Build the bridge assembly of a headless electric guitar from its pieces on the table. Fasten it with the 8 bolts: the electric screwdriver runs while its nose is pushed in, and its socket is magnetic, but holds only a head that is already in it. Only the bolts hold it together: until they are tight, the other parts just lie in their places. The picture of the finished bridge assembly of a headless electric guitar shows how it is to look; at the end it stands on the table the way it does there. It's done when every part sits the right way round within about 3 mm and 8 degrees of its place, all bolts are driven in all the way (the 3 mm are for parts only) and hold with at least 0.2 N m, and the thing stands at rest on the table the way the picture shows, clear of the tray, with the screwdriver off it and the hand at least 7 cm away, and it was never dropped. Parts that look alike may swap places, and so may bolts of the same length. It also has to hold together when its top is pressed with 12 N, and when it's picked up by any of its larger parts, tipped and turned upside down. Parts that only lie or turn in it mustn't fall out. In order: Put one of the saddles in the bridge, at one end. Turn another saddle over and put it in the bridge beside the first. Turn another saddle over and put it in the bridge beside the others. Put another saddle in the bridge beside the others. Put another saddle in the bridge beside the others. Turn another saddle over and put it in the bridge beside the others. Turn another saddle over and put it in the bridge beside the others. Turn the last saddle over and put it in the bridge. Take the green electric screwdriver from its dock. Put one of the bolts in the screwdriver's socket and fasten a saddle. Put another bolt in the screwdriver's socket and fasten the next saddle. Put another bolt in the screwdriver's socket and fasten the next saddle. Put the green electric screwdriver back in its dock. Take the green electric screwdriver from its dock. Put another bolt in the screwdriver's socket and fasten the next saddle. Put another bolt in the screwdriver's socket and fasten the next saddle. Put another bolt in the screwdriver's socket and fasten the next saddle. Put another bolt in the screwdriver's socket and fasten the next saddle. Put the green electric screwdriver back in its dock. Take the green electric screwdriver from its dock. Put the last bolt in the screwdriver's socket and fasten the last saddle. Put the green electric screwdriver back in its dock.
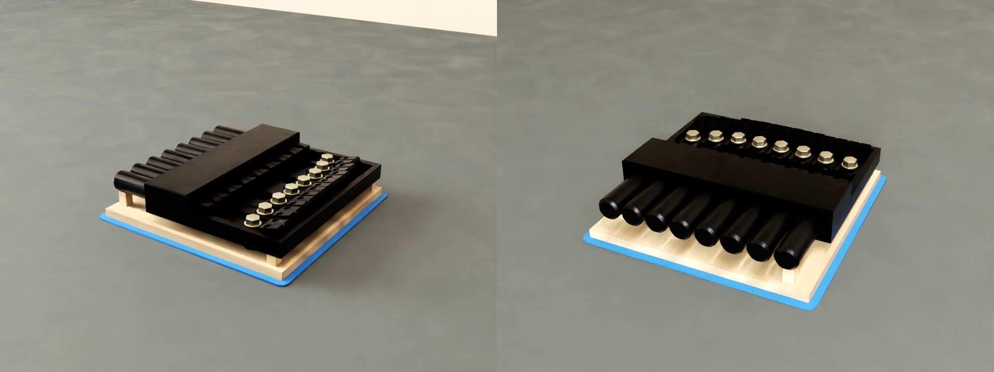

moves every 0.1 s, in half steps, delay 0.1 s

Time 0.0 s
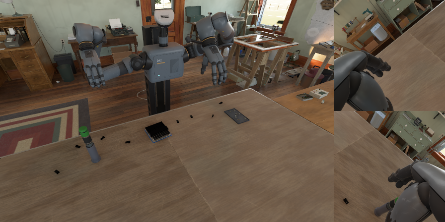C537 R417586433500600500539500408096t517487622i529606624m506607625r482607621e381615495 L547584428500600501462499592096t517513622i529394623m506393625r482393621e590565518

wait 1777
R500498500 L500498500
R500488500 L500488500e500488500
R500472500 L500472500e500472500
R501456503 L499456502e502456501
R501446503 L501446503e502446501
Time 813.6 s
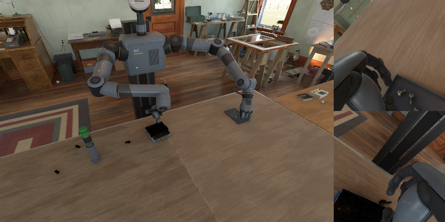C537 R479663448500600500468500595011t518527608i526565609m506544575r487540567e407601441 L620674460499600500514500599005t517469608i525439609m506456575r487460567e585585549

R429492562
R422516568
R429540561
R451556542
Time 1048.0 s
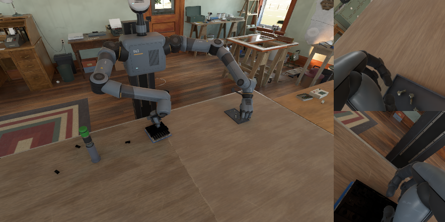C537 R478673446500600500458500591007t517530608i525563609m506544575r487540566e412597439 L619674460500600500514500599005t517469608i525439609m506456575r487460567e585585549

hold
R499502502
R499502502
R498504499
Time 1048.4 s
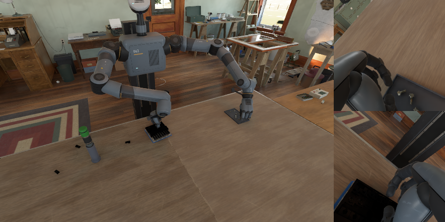C537 R478674446500600500458500591007t517530608i525563609m506544575r487540566e412597439 L619674460500600500514500599005t517469608i525439609m506456575r487460567e585585549

hold
R500500500
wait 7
Rt500499501
hold
hold
Rt500503501i500497500
Rt500505500i500495500
Ri500495500
R500500500t500498500i500499499
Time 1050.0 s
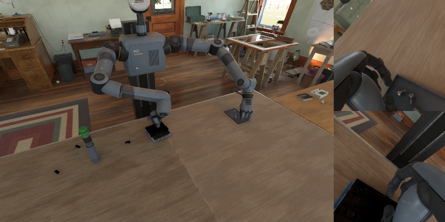C537 R478674446500600500458500591004t517532608i525561610m506544575r487540566e412597439 L619674460500600500514500599005t517469608i525439609m506456575r487460567e585585549

Rt500500499i500497498m500500499r500500499
Rt501502498i500496497m500500497r500500497
hold
Rt500503499i499495498m500500497r500500497
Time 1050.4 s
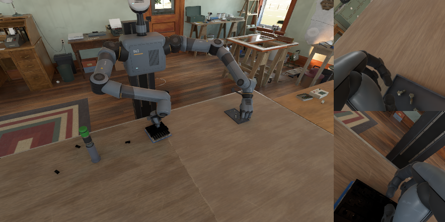C537 R478674447500600500458500591003t518533607i525560609m506544573r487540565e412597440 L619674460500600500514500599005t517469608i525439609m506456575r487460567e585585549

Rm500500497r500500497
Rm500500497r500500497
Rm500500497r500500497
Rm500500497
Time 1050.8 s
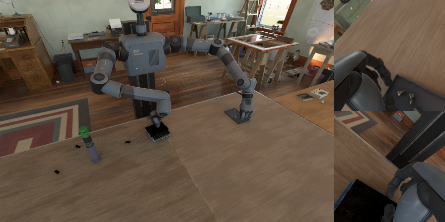C537 R478674447500600500459500591003t517533607i525560610m506544569r487540561e412597440 L619674460500600500514500599005t517469608i525439609m506456575r487460567e585585549

Rm500500497r500501498
hold
Rm500501498r500501499
Rr500501499
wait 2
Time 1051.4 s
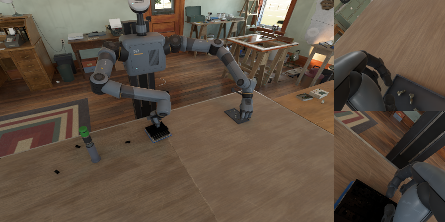C537 R478674447500600500459500591003t517533607i525560610m506545565r487542558e412597439 L619674460500600500514500599005t517469608i525439609m506456575r487460567e585585549

hold
hold
hold
Ri500495497
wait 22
Rt501502500
hold
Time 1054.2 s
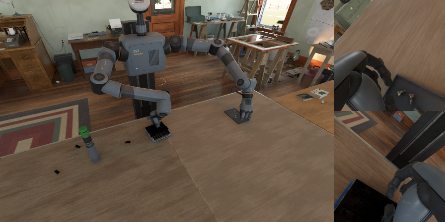C537 R478674447500600500459500591003t517533607i525560610m506545565r487542558e412597439 L619674460500600500514500599005t517469608i525439609m506456575r487460567e585585549

hold
Rt501502499
hold
hold
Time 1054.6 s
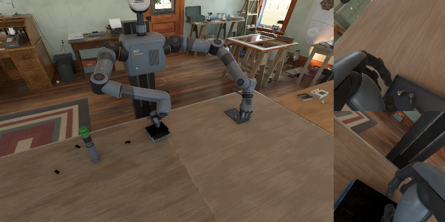C537 R478674447500600500459500591003t517533607i525560610m506545565r487542558e412597439 L619674460500600500514500599005t517469608i525439609m506456575r487460567e585585549

hold
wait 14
R501500498500504500500
R501500498500508500500
R501500498500512500500
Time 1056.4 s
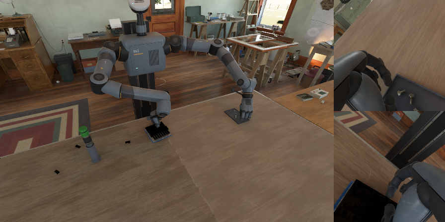C537 R478674447500600500460500592003t518533607i525560609m506545565r487542558e412597439 L619674460500600500514500599005t517469608i525439609m506456575r487460567e585585549

R501500498500514500500
R498502499500514500500t500502500i500498500
R497502501500514500500t500502499
R499500502500512500500i500498500
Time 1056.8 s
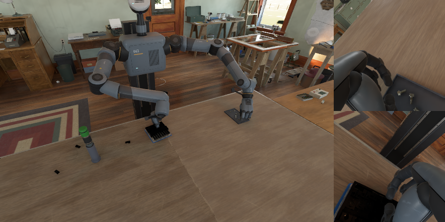C537 R478674446500600500469500595000t518534607i525556608m506545565r487542558e410597440 L619674460500600500514500599005t517469608i525439609m506456575r487460567e585585549

Rt500503499i500497499
R500500500
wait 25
Ri500497499
hold
hold
Rt501504499
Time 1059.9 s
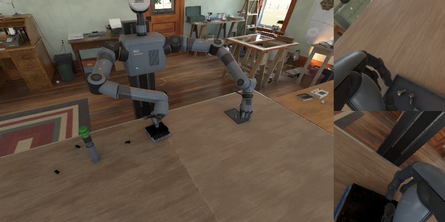C537 R478674446500600500473500596000t518535607i525556608m506545565r487542558e409598440 L619674460500600500514500599005t517469608i525439609m506456575r487460567e585585549

hold
hold
hold
hold
hold
hold
hold
hold
hold
hold
hold
hold
hold
hold
hold
hold
hold
hold
hold
hold
hold
hold
hold
hold
hold
hold
hold
hold
hold
hold
hold
hold
hold
hold
hold
hold
hold
hold
hold
hold
hold
hold
hold
hold
hold
hold
hold
hold
hold
hold
hold
hold
hold
hold
hold
Ri500496498
hold
Rt501503499
hold
hold
R500502500
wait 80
Rt500502500i500498499
Rt500501500i500499500
Rt500499500i500501500
Rt500498500i500502500
Rt500497500i500503500
Rt500497500i500503500
Rt500497500
hold
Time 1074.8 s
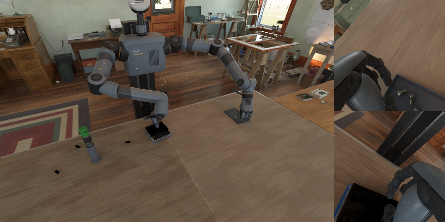C537 R478674446500600500473500596003t517532607i525558608m506545565r487542558e409598440 L619674460500600500514500599005t517469608i525439609m506456575r487460567e585585549

hold
hold
R500496500
R500488500
R504478502t500496500i500505500m500499503r500499503
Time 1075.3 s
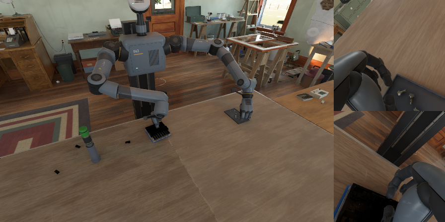C537 R478674446500600500473500596005t517530607i525559608m506545565r487542558e409598440 L619674460500600500514500599005t517469608i525439609m506456575r487460567e585585549

R511468505t500497500i501506500m500500506r500499505
R514470504m500500506r500498506
R507484503m500500506r500499505
R502494501m500499504r500500504
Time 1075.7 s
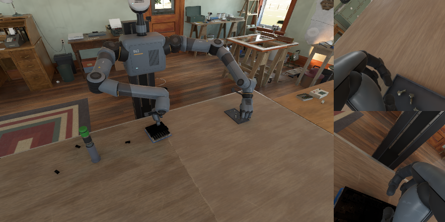C537 R480668447500600500473500596011t517527607i526565608m506544571r487540563e409595439 L619674460500600500514500599005t517469608i525439609m506456575r487460567e585585549

hold
Rm500500502
hold
hold
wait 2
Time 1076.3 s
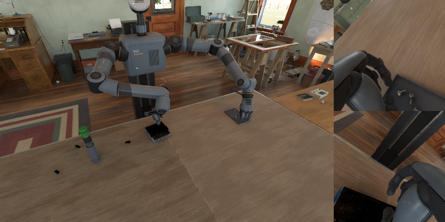C537 R480668447500600500473500596011t517527607i526565608m506544575r487541566e409595439 L619674460500600500514500599005t517469608i525439609m506456575r487460567e585585549

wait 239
R491488491500504500500
R476476481500508500500
R456474461500514500500e455474498
R437480444500518500500
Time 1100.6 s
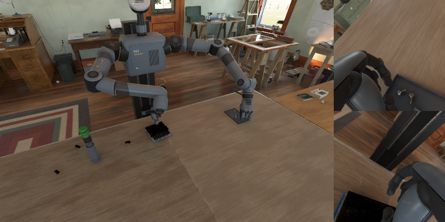C537 R477665444500600500477500597011t517527607i526565608m506544575r487541566e406594439 L620674460499600500514500599005t517469608i525439609m506456575r487460567e585585549

R425488436502522501500
R421494437502524501500
R423498437500522500500
R424502436500522500500e453484512
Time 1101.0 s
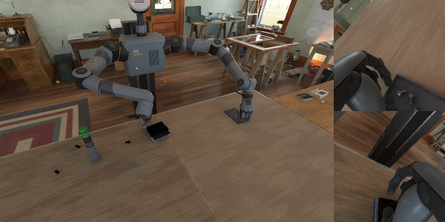C537 R461662431500600500494500600011t517527607i526565608m506544575r487541566e393590440 L619674460500600500514500599005t517469608i525439609m506456575r487460567e585586549

R426516435500522500500
R432534437499522502500
R449546453499516502500
R468546473500508500500
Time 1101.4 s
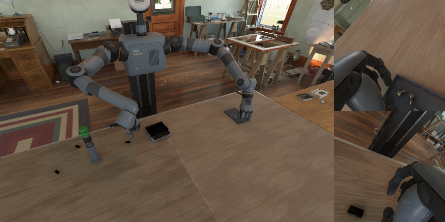C537 R446667418500600500510500600011t517527607i526565608m506544575r487541566e385589443 L619674460500600500514500599005t517469608i525439609m506456575r487460567e585585549

R485530489
hold
R500500500497500501500
R500500500
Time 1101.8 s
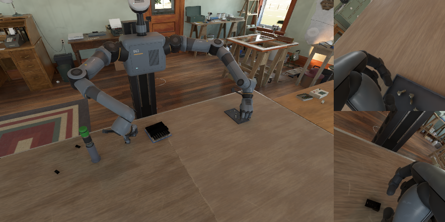C537 R443672415500600501512499599011t517527607i526565608m506544575r487541566e385592443 L619674460500600500514500599005t517469608i525439609m506456575r487460567e585585549

hold
hold
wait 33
R500500500500500504500
R500502500500502515500
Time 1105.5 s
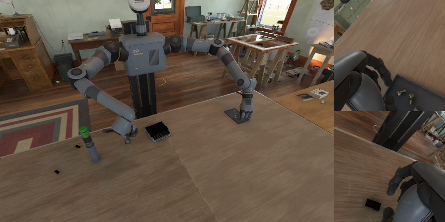C537 R443672415500600500512500599011t517527607i526565608m506544575r487541566e385592443 L619674460500600500514500599005t517469608i525439609m506456575r487460567e585585549

R503504499499502526500
R503506499498500530500
R502508501497500531500e543500486
R500508500497500531500
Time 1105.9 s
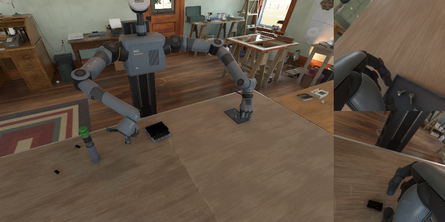C537 R443673415484599499512503599011t517527607i526565608m506544575r487541566e391593441 L619674460500600500514500599005t517469608i525439609m506456575r487460567e585585549

R500508500497500531500
R499508502498500530500
R500508500498500530500
R502508501499500532500
